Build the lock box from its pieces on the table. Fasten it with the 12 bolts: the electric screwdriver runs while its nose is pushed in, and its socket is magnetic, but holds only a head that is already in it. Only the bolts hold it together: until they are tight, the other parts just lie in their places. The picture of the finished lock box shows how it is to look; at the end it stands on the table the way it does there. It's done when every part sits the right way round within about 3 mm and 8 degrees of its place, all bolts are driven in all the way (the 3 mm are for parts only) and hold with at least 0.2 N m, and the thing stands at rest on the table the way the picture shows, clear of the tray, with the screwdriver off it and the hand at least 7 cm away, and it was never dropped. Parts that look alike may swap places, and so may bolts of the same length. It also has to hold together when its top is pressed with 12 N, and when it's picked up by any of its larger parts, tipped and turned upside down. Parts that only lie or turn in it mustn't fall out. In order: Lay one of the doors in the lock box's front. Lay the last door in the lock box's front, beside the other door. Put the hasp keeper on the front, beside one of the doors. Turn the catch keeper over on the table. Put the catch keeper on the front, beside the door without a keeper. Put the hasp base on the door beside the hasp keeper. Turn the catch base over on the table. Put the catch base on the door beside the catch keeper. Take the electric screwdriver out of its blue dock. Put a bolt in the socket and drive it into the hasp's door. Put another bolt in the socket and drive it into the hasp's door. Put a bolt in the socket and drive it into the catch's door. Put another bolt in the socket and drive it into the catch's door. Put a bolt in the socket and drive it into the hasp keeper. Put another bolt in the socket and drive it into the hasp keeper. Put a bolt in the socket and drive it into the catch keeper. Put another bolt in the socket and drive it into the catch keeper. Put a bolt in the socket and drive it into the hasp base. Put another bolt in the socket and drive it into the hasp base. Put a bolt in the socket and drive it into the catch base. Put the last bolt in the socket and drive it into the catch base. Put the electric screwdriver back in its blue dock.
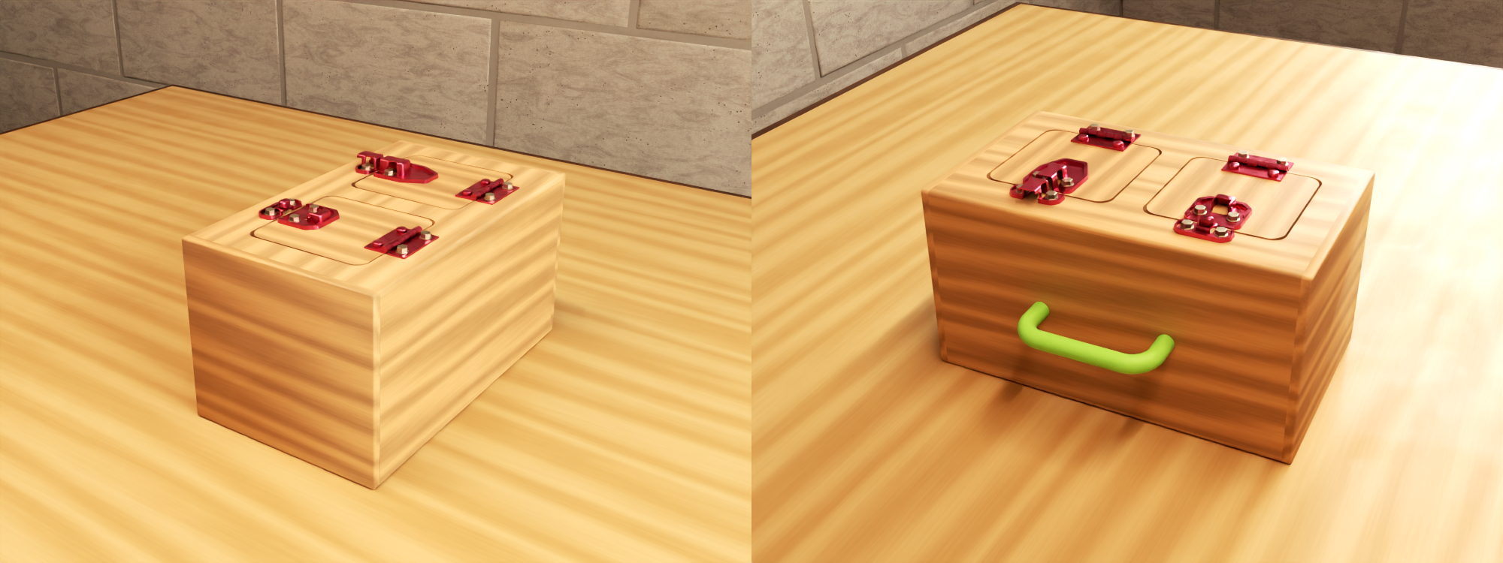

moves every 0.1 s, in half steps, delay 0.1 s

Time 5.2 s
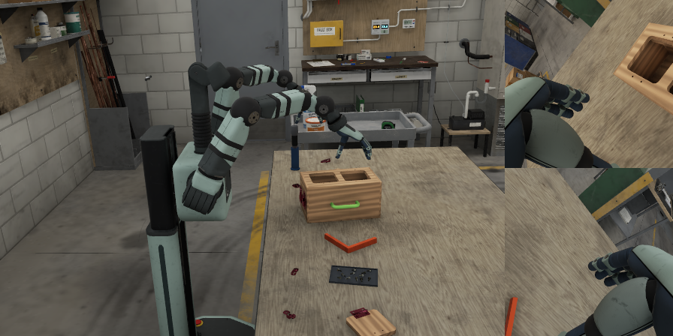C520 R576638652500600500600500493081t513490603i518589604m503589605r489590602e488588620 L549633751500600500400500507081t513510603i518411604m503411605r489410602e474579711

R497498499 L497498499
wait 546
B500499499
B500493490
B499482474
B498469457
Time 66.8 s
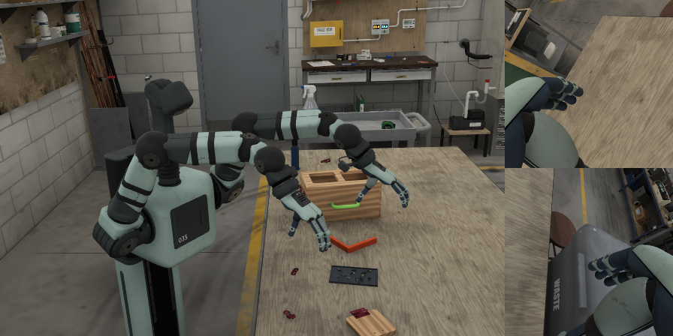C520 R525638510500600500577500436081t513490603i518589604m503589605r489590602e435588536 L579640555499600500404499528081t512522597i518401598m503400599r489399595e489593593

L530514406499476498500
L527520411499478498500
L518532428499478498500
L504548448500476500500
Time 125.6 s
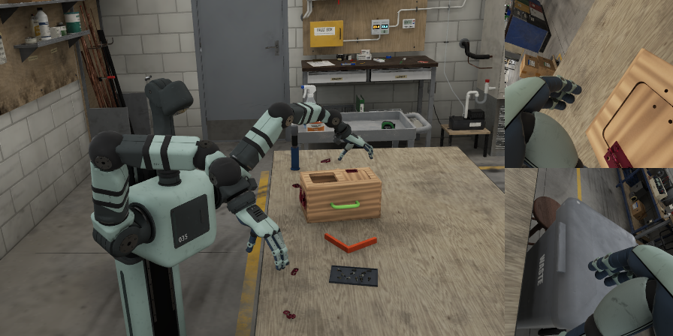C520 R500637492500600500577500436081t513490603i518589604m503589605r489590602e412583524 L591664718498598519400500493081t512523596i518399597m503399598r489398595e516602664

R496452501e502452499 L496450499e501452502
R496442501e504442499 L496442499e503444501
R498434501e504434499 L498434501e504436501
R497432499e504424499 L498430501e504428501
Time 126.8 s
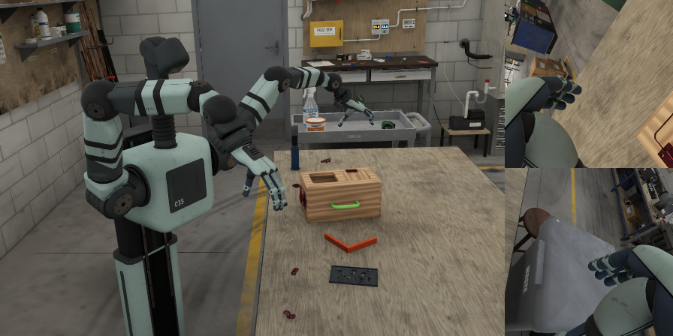C520 R500603492500600500577500436081t513490603i518589604m503589605r489590602e412553525 L591629718499598520400500492081t512523596i518399597m503399598r489398595e514571664

hold
hold
hold
hold
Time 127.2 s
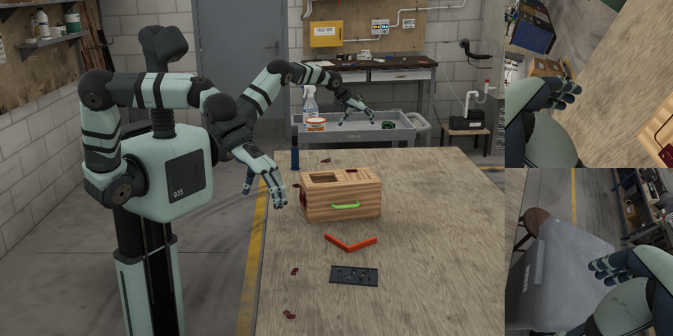C520 R500602492500600500577500436081t513490603i518589604m503589605r489590602e412548523 L591629718498598519400500493081t512523596i518399597m503399598r489398595e516567664

hold
hold
B498502499
B494507497
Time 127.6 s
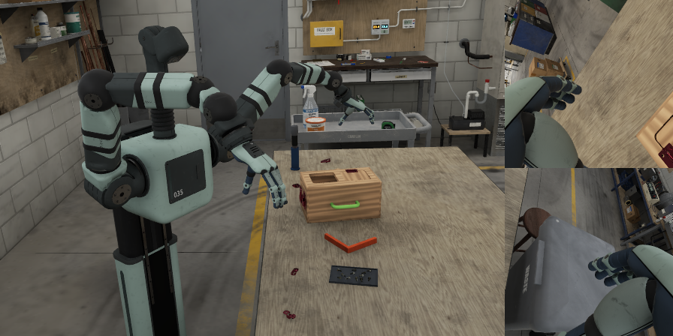C520 R500602492500600500577500436081t513490603i518589604m503589605r489590602e412548524 L591629718499598519400500493081t512523596i518399597m503399598r489398595e516567664

R496498501 B489513495
B484518493
B479523491
B474529489
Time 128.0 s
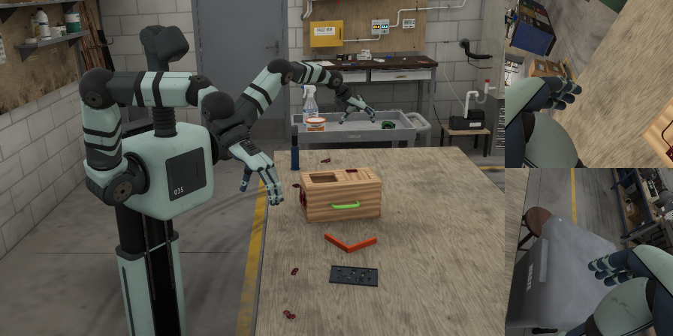C520 R497602500500600500575500434081t513490603i518589604m503589605r489590602e410548534 L593629724499598519400500495081t512523596i518399597m503399598r489398595e517567672

B470533487
B467537485
B464541484
B461545483
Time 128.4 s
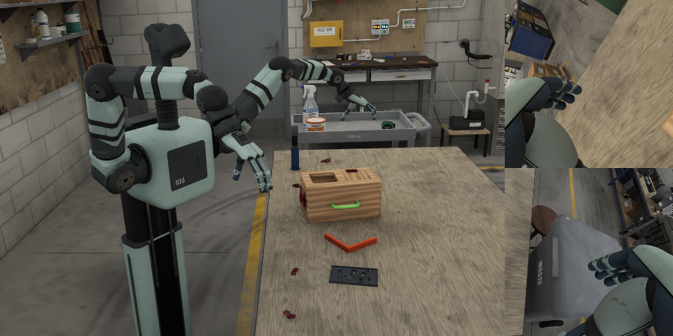C520 R492602518500600500573500431081t513490603i518589604m503589605r489590602e406548555 L597629737500598519400500499081t512523596i518399597m503399598r489398595e519567688

B458548481
B456551480
B454553480
B453554479
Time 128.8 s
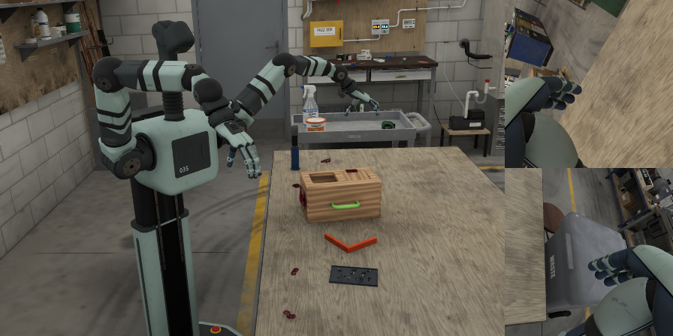C520 R488602539500600500569500428081t513490603i518589604m503589605r489590602e404548577 L604629753501598519400500504081t512523596i518399597m503399598r489398595e522567705

B451556478
B451556478
B452555479
B453555479
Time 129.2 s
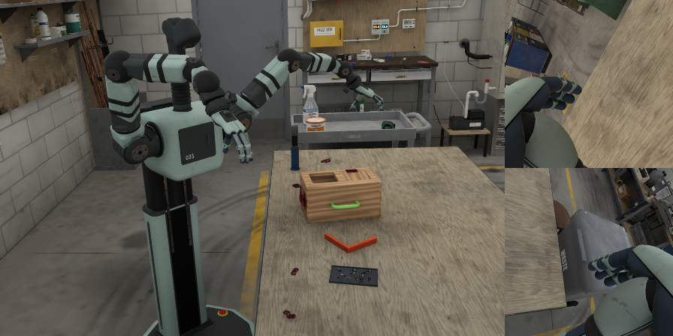C520 R483602570500600500564500423081t513490603i518589604m503589605r489590602e402548617 L614629775502598519401500511081t512523596i518399597m503399598r489398595e530567735

B454553480
B455551480
B457549481
B461545482
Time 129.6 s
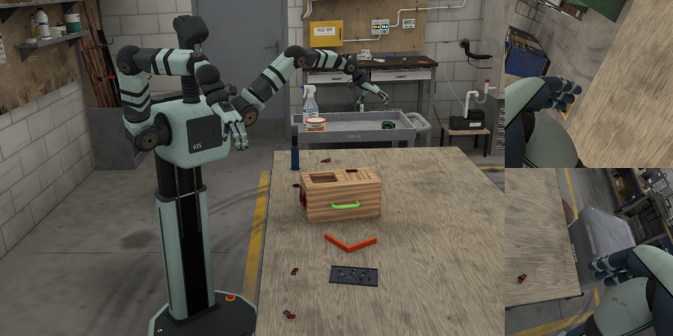C520 R481602593500600500559500420081t513490603i518589604m503589605r489590602e402548640 L622629790503598519401500516081t512523596i518399597m503399598r489398595e535567753

B463542484
B466538485
B470534487
B475529488
